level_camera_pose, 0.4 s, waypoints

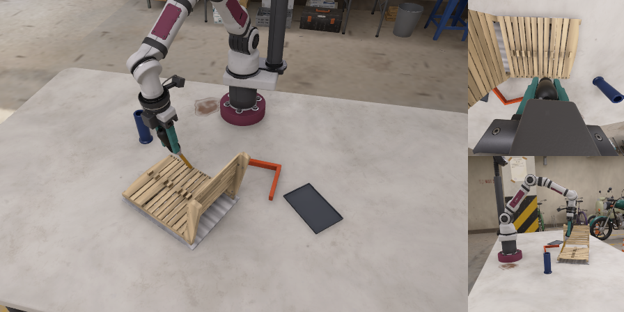R -172 590 639, 7 99 9, -77 -1 64, 31. Camera 765, 0 70 71, 100 1 0
R457648410507599509423499564031

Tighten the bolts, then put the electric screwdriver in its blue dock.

R458643413499600500423499564000
